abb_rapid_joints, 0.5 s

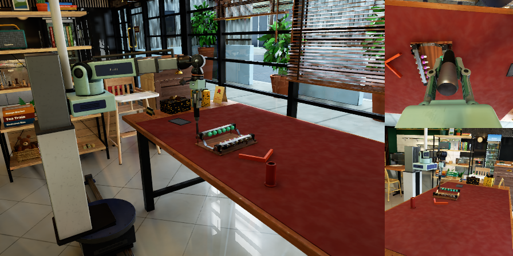R joints 41 94 86 86 -5 -97 -48, 502 -419 228, -11 -4 -99, -11 99 -3, 29. Torso joints 685. Base. Camera -263 -1731 593, 46 83 -31, 87 -50 -4
MoveAbsJ [40.8,93.5,85.9,85.8,-5.3,-97.2,-47.5], vmax, fine, tool0;
g_MoveTo 29.3;
Set_torso [685.0];
Set_base [0.0,0.0,0.0];

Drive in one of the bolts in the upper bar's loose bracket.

MoveAbsJ [40.7,93.5,83.7,83.6,-5.2,-97.2,-47.4], vmax, fine, tool0;
g_MoveTo 0.4;
